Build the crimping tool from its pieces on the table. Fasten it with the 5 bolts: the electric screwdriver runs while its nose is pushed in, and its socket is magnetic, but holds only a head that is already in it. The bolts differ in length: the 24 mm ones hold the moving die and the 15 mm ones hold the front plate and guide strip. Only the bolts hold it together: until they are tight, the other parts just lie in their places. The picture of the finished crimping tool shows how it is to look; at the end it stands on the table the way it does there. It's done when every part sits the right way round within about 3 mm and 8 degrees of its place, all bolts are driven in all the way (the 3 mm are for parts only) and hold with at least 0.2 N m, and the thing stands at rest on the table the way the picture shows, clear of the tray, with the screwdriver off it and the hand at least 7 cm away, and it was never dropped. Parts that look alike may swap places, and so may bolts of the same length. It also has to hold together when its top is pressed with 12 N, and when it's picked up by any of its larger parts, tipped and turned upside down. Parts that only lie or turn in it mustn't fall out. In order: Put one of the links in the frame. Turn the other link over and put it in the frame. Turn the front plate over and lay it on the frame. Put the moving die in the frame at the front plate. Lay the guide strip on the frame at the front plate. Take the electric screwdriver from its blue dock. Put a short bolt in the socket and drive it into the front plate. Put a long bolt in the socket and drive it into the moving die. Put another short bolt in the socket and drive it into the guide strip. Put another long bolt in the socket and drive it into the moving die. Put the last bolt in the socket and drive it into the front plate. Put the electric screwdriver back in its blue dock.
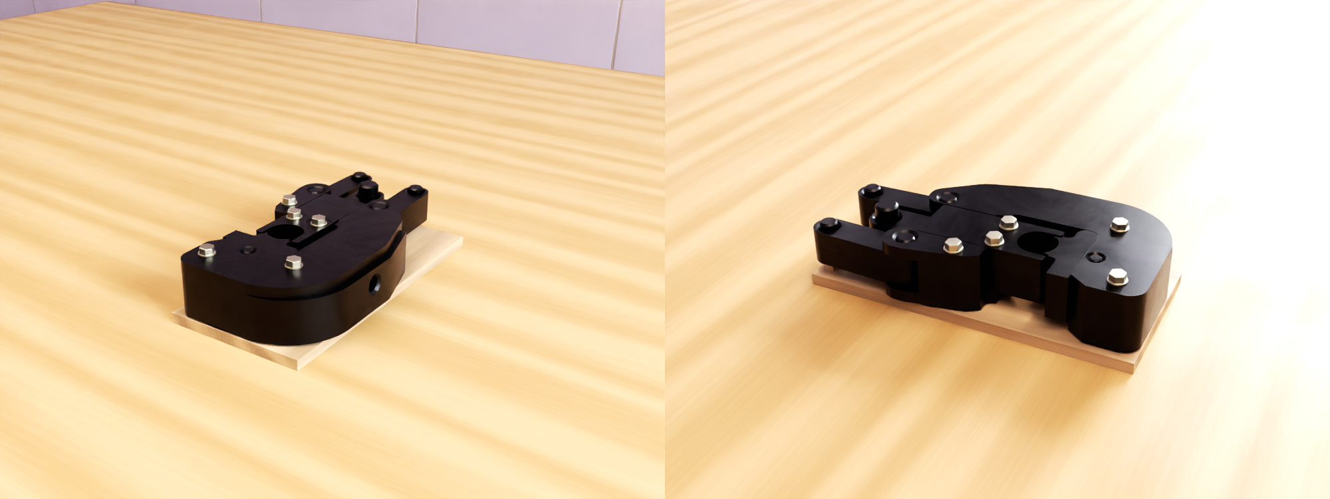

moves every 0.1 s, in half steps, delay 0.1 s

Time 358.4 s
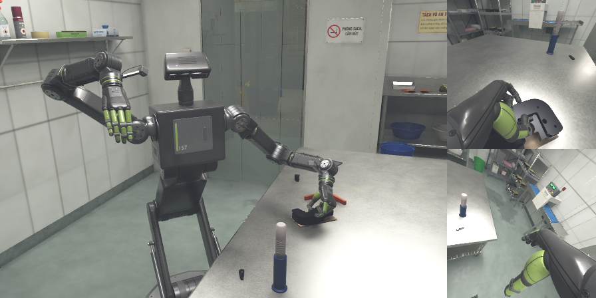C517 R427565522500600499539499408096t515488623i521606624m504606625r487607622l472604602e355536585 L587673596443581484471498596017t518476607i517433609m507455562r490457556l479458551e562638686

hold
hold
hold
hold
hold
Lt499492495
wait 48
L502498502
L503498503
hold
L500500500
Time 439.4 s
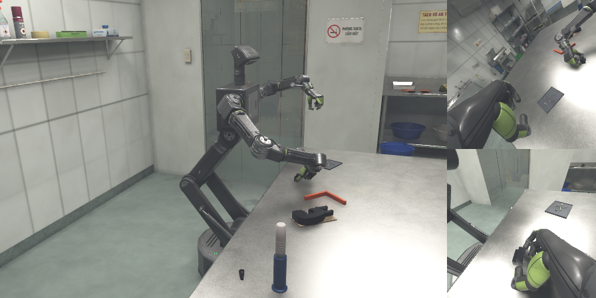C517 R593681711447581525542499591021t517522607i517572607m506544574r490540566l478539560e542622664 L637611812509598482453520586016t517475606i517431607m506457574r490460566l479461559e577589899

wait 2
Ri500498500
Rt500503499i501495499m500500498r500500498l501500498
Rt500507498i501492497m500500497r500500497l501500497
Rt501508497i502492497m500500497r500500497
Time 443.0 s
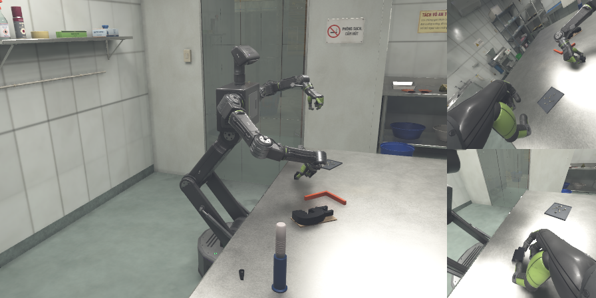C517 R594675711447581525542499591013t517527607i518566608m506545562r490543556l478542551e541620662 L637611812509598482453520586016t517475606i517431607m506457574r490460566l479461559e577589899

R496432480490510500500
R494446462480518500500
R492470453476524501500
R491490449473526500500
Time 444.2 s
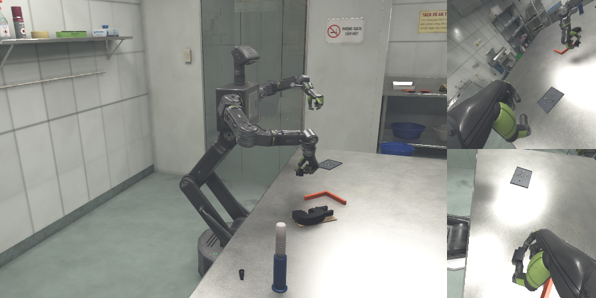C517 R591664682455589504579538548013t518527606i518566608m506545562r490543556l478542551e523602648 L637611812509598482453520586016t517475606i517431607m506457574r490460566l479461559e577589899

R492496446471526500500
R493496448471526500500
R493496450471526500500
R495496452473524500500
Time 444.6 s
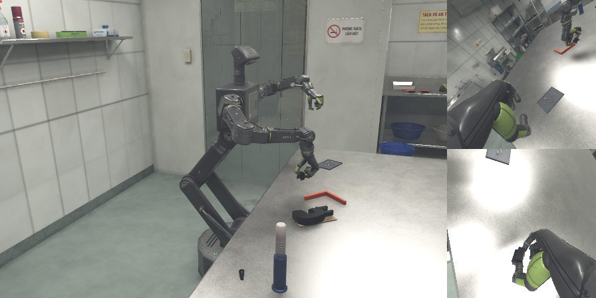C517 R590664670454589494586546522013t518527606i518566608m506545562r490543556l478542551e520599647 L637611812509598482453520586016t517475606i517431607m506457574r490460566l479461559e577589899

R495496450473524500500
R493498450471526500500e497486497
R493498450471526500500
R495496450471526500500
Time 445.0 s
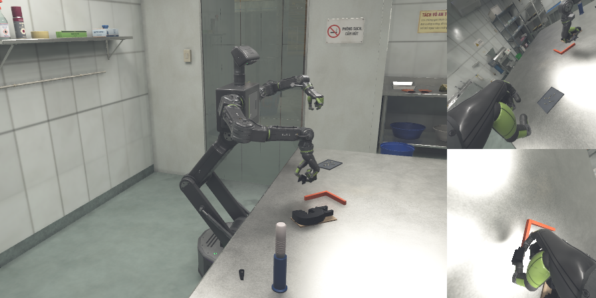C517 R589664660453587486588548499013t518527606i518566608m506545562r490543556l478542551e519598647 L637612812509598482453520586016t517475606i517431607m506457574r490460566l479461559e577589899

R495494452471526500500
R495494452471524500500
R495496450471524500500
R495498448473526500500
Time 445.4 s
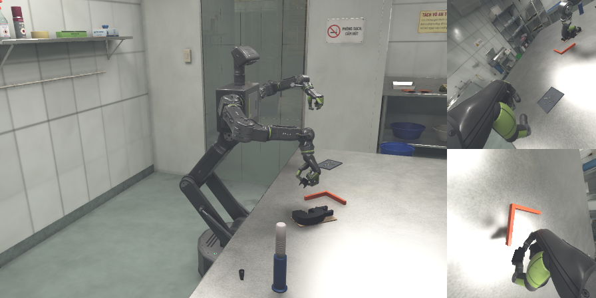C517 R588663647448582477584544469013t518527606i518566608m506545562r490543556l478542551e521597647 L637611812509598482453520586016t517475606i517431607m506457574r490460566l479461559e577590899

R493500448473526500500
R493500448471524500500
R493498448471524500500
R493498448471526500500
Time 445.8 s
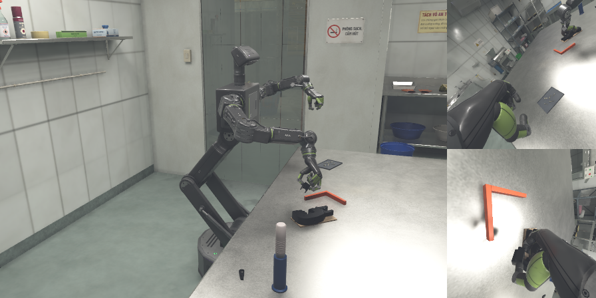C517 R587663635443577471576535445013t518527606i518566608m506545562r490543556l478542551e523598648 L637611812509598482453520586016t517475606i517431607m506457574r490460566l479461559e577590899

R495498448471526500500
R496498448471526500500
R495498450471526500500
R495498452471524500500e529504510
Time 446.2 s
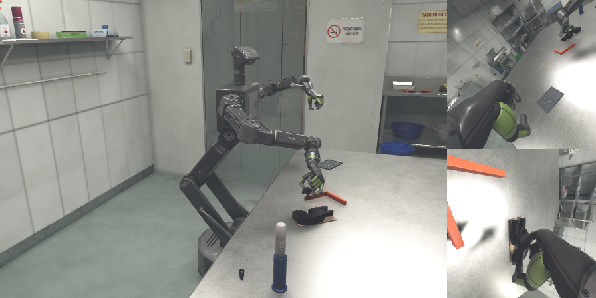C517 R586662625438571468564523427013t518527606i518566608m506545562r490543556l478542551e527600649 L637611812509598482453520586016t517475606i517431607m506457574r490460566l479461559e577590899

R497498449471524500500
R496496448471526500500
R495498448473526500500
R493500450473524500500
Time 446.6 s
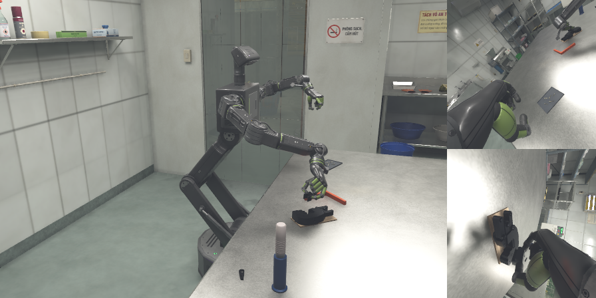C517 R585662612430563467546505412013t518527606i518566608m506545562r490543556l478542551e536602653 L637611812509598482453520586016t517475606i517431607m506457574r490460566l479461559e577590899

R494508456475520499500
R495518466479516498500
R496526480487510499500
R498528492494504499500
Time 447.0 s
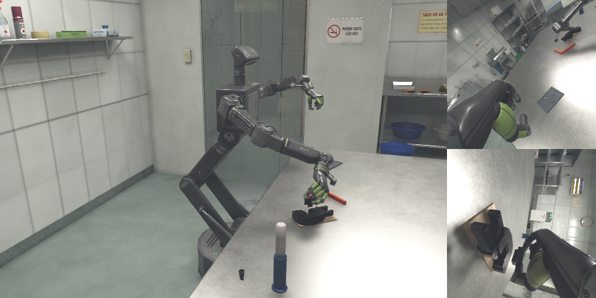C517 R584666605426559467535491407013t518527606i518566608m506545562r490543556l478542551e543607657 L637611812509598482453520586016t517475606i517431607m506457574r490460566l479461559e577590899

R498516498
R498502500500500500500
Ri501488494
hold
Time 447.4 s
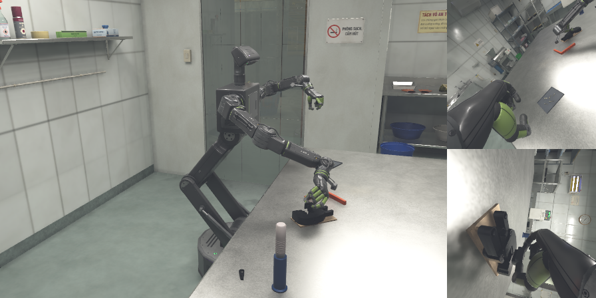C517 R584668604426558467534491406013t518527607i518566608m506545562r490543556l478542551e544608658 L637611812509598482453520586016t517475606i517431607m506457574r490460566l479461559e577590899

hold
Rt500510496
R498498500
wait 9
Rt499510496
hold
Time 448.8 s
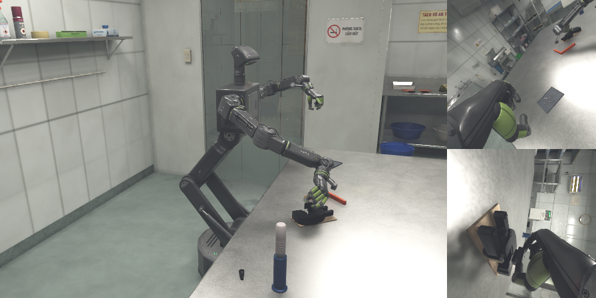C517 R584668604426558467534491407013t518527607i517566608m506545562r490543556l478542551e544608658 L637611812509598482453520586016t517475606i517431607m506457574r490460566l479461559e577590899

hold
hold
hold
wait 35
R498502502506500499500
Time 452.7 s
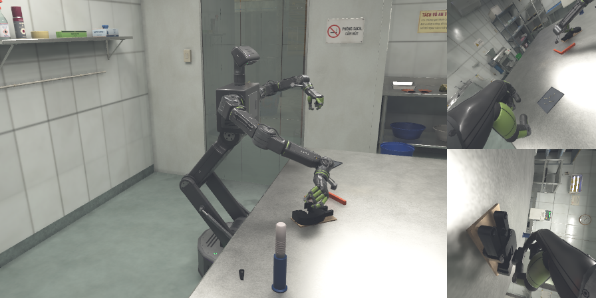C517 R584668604426558467534491407013t517527607i517566608m506545562r490543556l478542551e544608658 L637611812509598482453520586016t517475606i517431607m506457574r490460566l479461559e577590899

R500506502512500499500
R500508502513500501500
R500508502
R498508500
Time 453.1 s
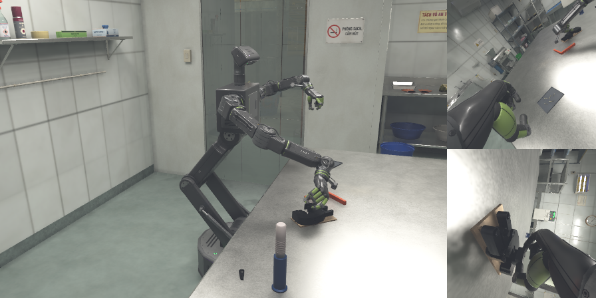C517 R584669605426560471534497406013t517527607i517566608m506545562r490543556l478542551e544608658 L637611812509598482453520586016t517475606i517431607m506457574r490460566l479461559e577590899

R498508500
R498506500
hold
R498498498
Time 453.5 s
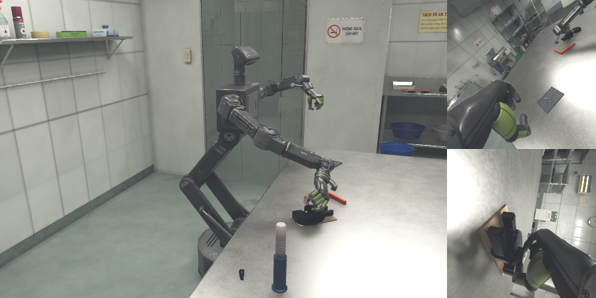C517 R584672605426560471534498406013t517527607i517566608m506545562r490543556l478542551e545610659 L637611812509598482453520586016t517475606i517431607m506457574r490460566l479461559e577590899

hold
R495498497
R493498497
R494498499
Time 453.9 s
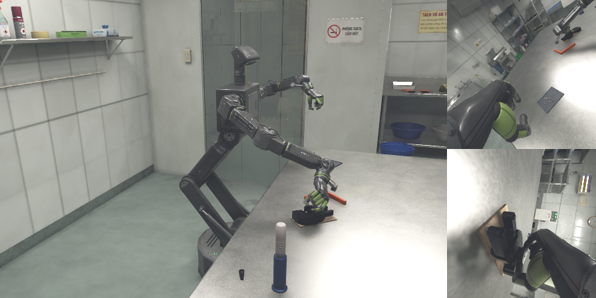C517 R584672604426560471534497406013t517527607i517566608m506545562r490543556l478542551e544610659 L637611812509598482453520586016t517475606i517431607m506457574r490460566l479461559e577590899

R496500501
R498502500
R498504500
R500504500
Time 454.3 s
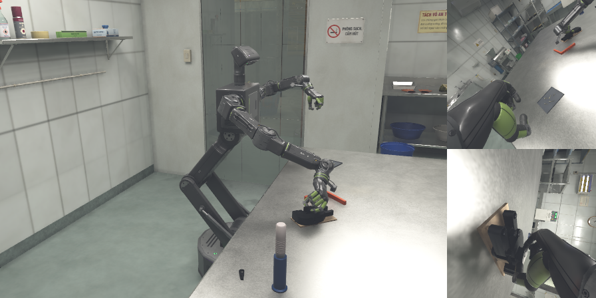C517 R583673604426560471534497406013t517527607i517566608m506545562r490543556l478542551e544610659 L637611812509598482453520586016t517475606i517431607m506457574r490460566l479461559e577590899

R500504500t499510496
R500504500
R498506500
R498510500t500510495i502489495
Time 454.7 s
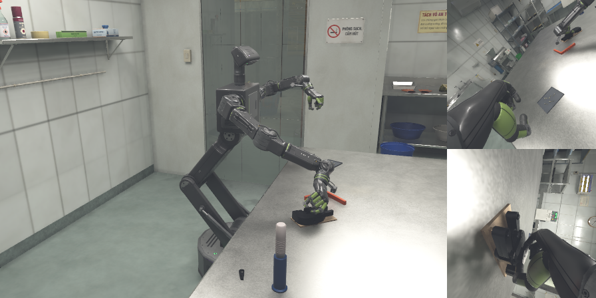C517 R583674604426560471534497406013t516527607i517566608m506545562r490543556l478542551e545611660 L637611812509598482453520586016t517475606i517431607m506457574r490460566l479461559e577590899

R498498500
hold
hold
hold
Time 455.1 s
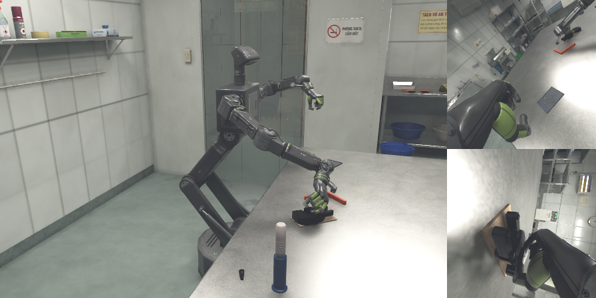C517 R584674604426560471534497406013t516527607i517566608m506545562r490543556l478542551e545611660 L637611812509598482453520586016t517475606i517431607m506457574r490460566l479461559e577590899

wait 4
Rt500507497i502492496
Rt500502499i500497499
Rt500499500i500501500
Rt499496500i499503500
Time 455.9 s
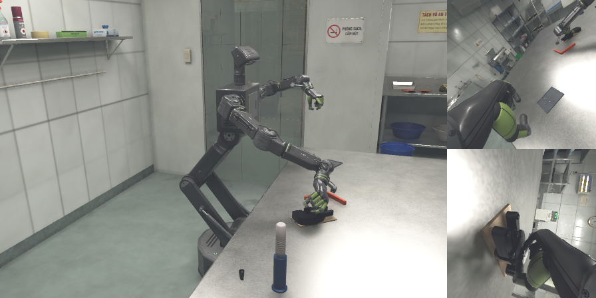C517 R583674604426560471534497406013t516527607i518566608m506545562r490543556l478542551e545611660 L637611812509598482453520586016t517475606i517431607m506457574r490460566l479461559e577590899

Rt499496500i499504500
hold
Rt500499500m500500501r500499501l500500501
Ri500502500
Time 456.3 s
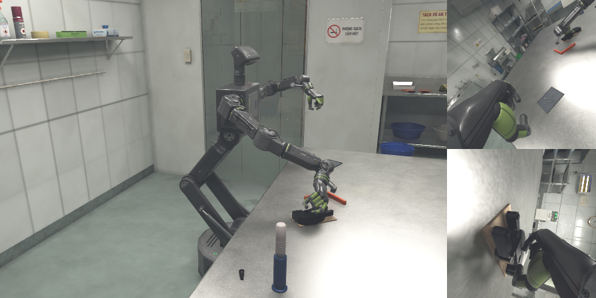C517 R583674604426560471534497406020t516523607i517570607m506545563r490543556l478542552e545611660 L637611812509598482453520586016t517475606i517431607m506456574r490460566l479461559e577590899

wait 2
R498496498
R498486500
R498476500m500499502r500499502l500499501
R500468500t501500500m500499505r500499505l501498504
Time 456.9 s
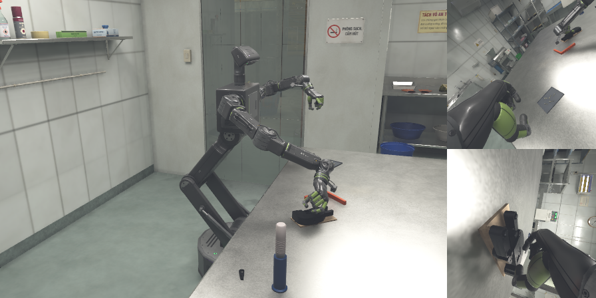C517 R583671604426560471534497406020t516523607i517571607m506545564r490542557l478542552e544609659 L637611812509598482453520586016t517475606i517431607m506456574r490460566l479461559e577590899

R500468500i500499500m500500506r500499505l501498506
R498480500m500500506r500499506l501498505
Rm500500505r500499505l500499504
Rm500499504
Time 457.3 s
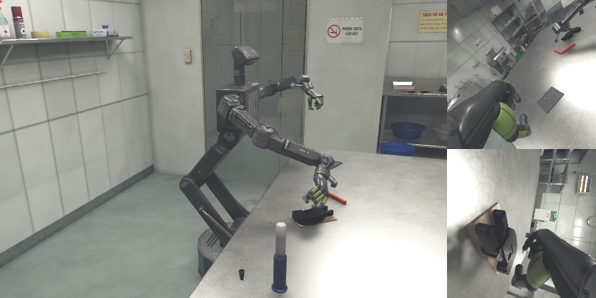C517 R583667604426560471534497406019t517523607i517570607m506544570r490541563l479539558e543608657 L637611812509598482453520586016t517475606i517431607m506456574r490460566l479461559e577590899

Rm500499503
hold
Rm500500501
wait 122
R498496500502500498500t500501500
R495490503505494497500t500504499i500496499m500500499r500500499l500500499
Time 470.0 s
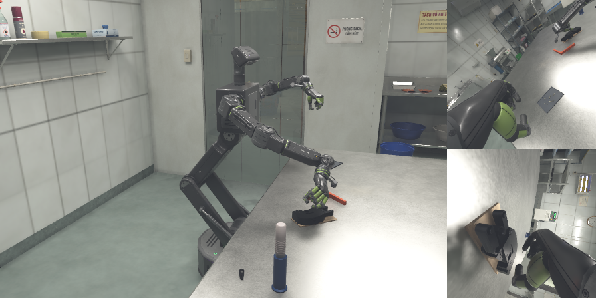C517 R584667604426561471534498406019t517523607i517570607m506543574r490540566l479539559e543608657 L637611812509598482453520586016t517475606i517431607m506456574r490460566l479461559e577590899

R491486504509488494500t501508498i501493498m500500497r500500497l500500497
R487488505512482491500t501512496i502489496l501500497
R483492506516478488500t501510497m500500497r500500497
R481496506519474485500t500497501i499503502m500500499r500500499
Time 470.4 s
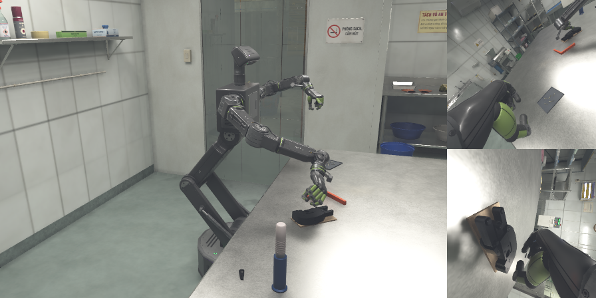C517 R582665605434568468546503411003t518534603i519560604m506543571r490540563l479539557e531604651 L637611812509598482453520586016t517475606i517431607m506456574r490460566l479461559e577590899

R481498506521472485500m500500502r500500502l499500503
R480498504521472485500r500499503
R481498506521472485500t500497501r500500502
R481496506519472485500m500500502r500500502l500500501
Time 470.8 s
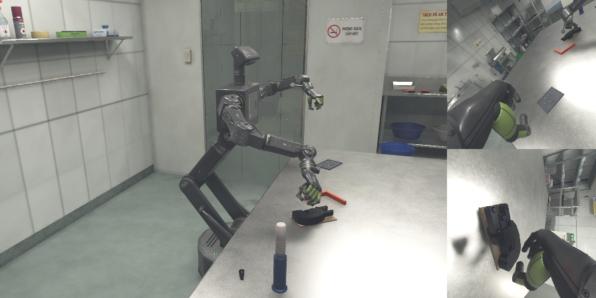C517 R579666606449579467565510424012t517528606i517566607m506543573r490540565l478539559e515600646 L637611812509598482453520586016t517475606i517431607m506456574r490460566l479461559e577590899

R481496506519472485500
R481498506521474485500
R480498504521474485500
R480500504521472485500
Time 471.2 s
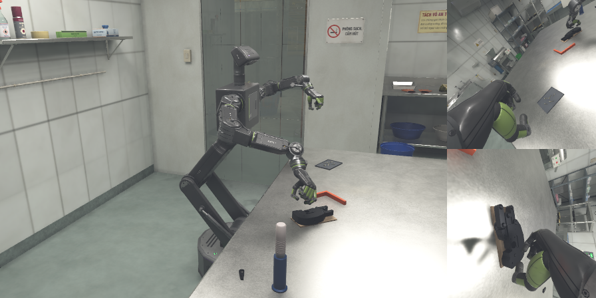C517 R576666608464588470580513441012t518527606i517567608m506543574r490540566l478539560e502596645 L637611812509598482453520586016t517475606i517431607m506456574r490460566l479461559e577590899

R479500505521472485500
R481498506519472485500
R480498504520472487500
R482498504522472487500
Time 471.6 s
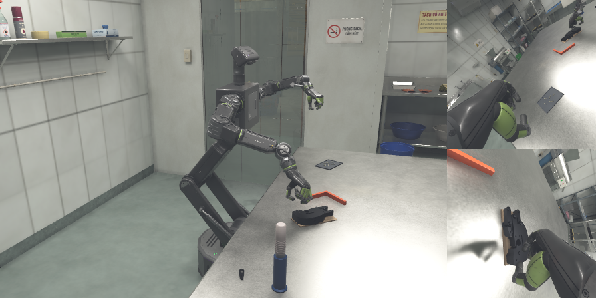C517 R572667609479595478592512462012t518527606i517567608m506543574r490540566l478539560e491592646 L636611812509598482453520586016t517475606i517431607m506456574r490460566l479461559e577590899

R482500504521472485500
R482500504521472485500
R482500504519472485500
R484498503519474485500
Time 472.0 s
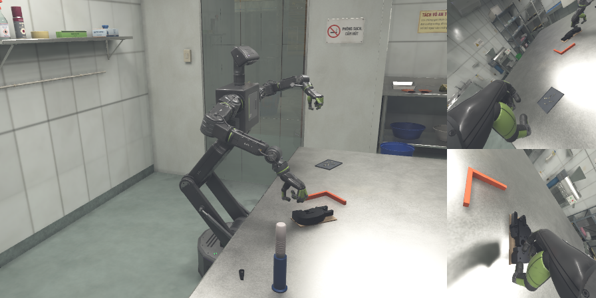C517 R569667610492599490598506483012t518527606i517567608m506543574r490540566l478539560e486590647 L636611812509598482453520586016t517475606i517431607m506456574r490460566l479461559e577590899

R484498503518478488500
R488498503514482491500
R495496503509486494500
hold
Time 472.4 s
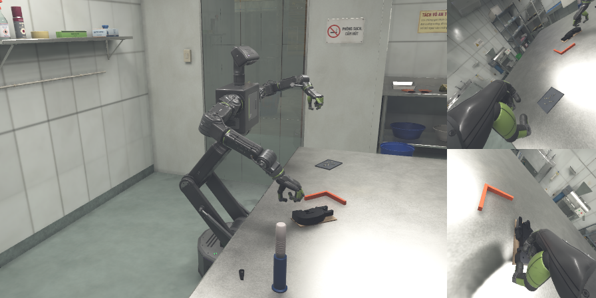C517 R567667611500600499600500496012t518527606i517567608m506543574r490540566l478539560e485590647 L636611812509598482453520586016t517475606i517431607m506456574r490460566l479461559e577590899

hold
hold
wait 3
B500497500
B499492500
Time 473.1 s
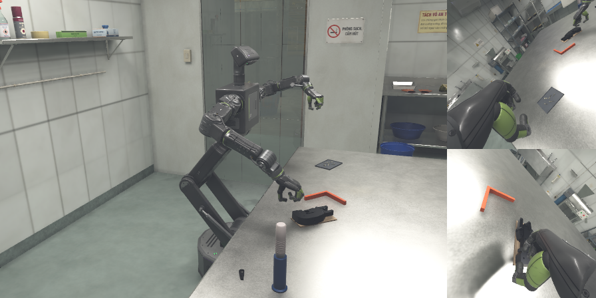C517 R567667611500600500600500497012t518527606i517567608m506543574r490540566l478539560e485590647 L636611812509598482453520586016t517475606i517431607m506456574r490460566l479461559e577590899

R498500498 B498484500
B497476500
R495502495502500498500 B496468500
B495461500
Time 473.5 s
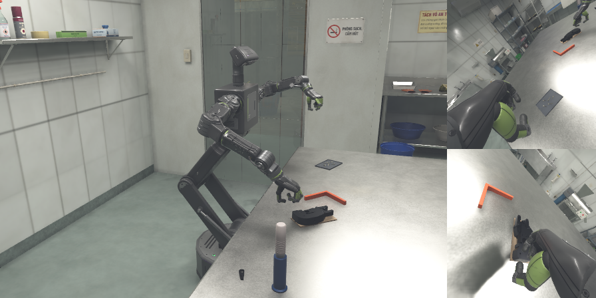C517 R564667606500600499600500497012t518527606i517567608m506543574r490540566l478539560e482590642 L634612807509598481453521586016t517475606i517431607m506456574r490460566l479461559e574589893

B495455500
B494450501
B493445501
B493441500
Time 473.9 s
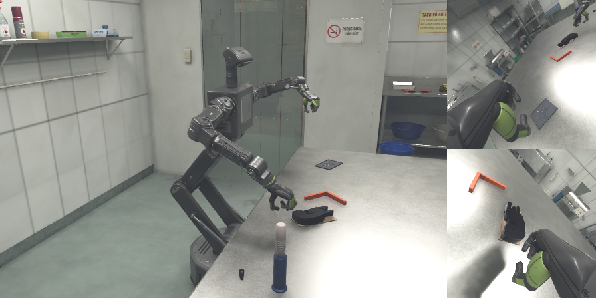C517 R555667589501600500600499497012t518527606i517567608m506543574r490540566l478539560e473590625 L624611790509598482453520586016t517475606i517431607m506456574r490460566l479461559e565589876

B493438500
B492437500
B492436500
B492435500
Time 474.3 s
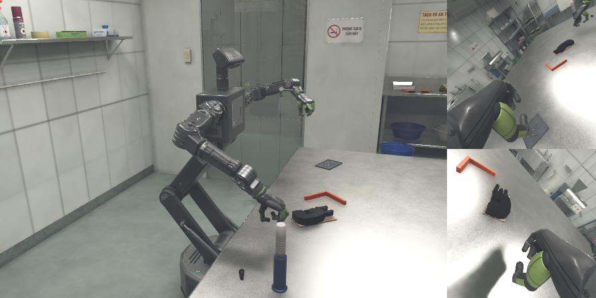C517 R541667562501600500600499498012t518527606i517567608m506543574r490540566l478539560e457590595 L610611763509598482453520586016t517475606i517431607m506456574r490460566l479461559e549590847

B492436501
B493438500
B493441500
B493445500
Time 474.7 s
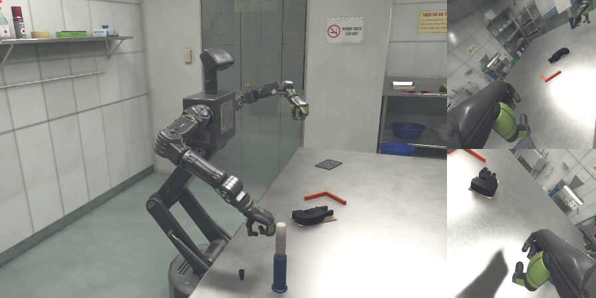C517 R528667538501600500600499498012t518527606i517567608m506543574r490540566l478539560e445590571 L597611738509598482453520586016t517475606i517431607m506456574r490460566l479461559e536590823

B494450501
B495455500
B495461500
B496467500
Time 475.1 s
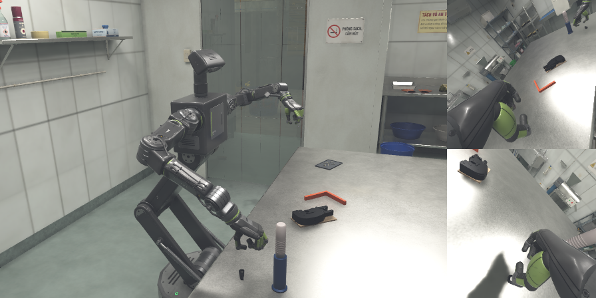C517 R519667521501600500600499498012t518527606i517567608m506543574r490540566l478539560e437590557 L588611722509598482453520586016t517475606i517431607m506456574r490460566l479461559e528590809

B497475500
B498483500
B499490500
hold
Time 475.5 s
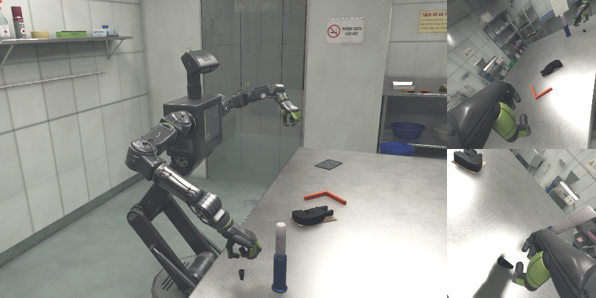C517 R513667510501600500600499498012t518527606i517567608m506543574r490540566l478539560e431590546 L582611711509598482453520586016t517475606i517431607m506456574r490460566l479461559e522590798

hold
hold
hold
hold
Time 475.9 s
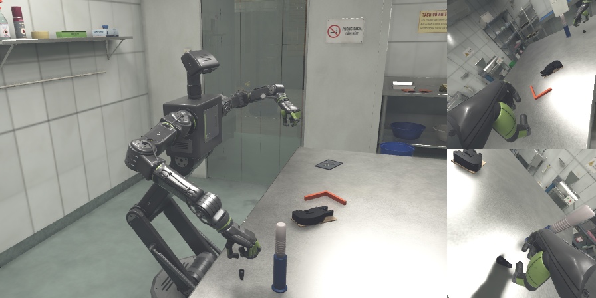C517 R513667510501600500600499498012t518527606i517567608m506543574r490540566l478539560e431590546 L582611711509598482453521586016t517475606i517431607m506456574r490460566l479461559e522590798

hold
hold
hold
hold
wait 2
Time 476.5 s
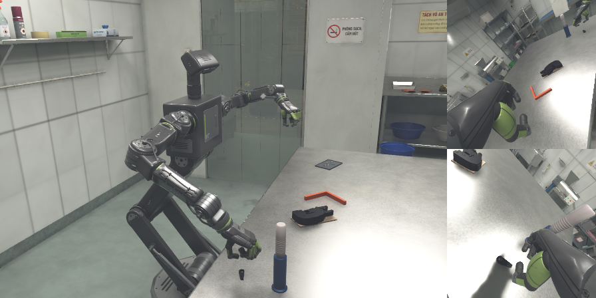C517 R513667510501600500600499498012t518527606i517567608m506543574r490540566l478539560e431590546 L582611711509598482453520586016t517475606i517431607m506456574r490460566l479461559e522589798

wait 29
R499508504
R497522507
R496540511
R492554512500502500500
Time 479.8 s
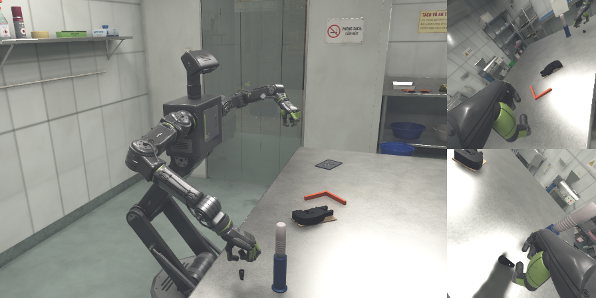C517 R513672511501600500600499498012t518527606i517567608m506543574r490540566l478539560e432591546 L582611711509598482453520586016t517475606i517431607m506456574r490460566l479461559e522590798

R494552510
R495542505
R497530503
R498524500
